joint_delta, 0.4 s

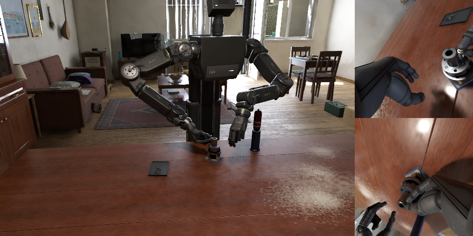R joints 16 76 -66 120 -33 -7 -97, 409 -212 96, 70 71 6, 7 2 -100, 0, tips 12 34 105, 20 45 106, 5 47 105, -8 34 52, -18 34 47. L joints 58 7 -80 82 41 -57 27, 498 -137 98, 0 0 -100, -64 77 0, 30, tips 12 -18 104, 20 -61 105, 5 -61 105, -8 -34 55, -18 -33 50. Torso joints 749. Base. Camera 1404 -714 582, -89 31 -33, 34 94 -1

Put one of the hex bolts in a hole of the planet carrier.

R837521166529793450287501t500504499i499498499m500499499r500500500l500500500 L500500500501500500500501t500500500i500500500m500501499r500500500l500500500 B500500500
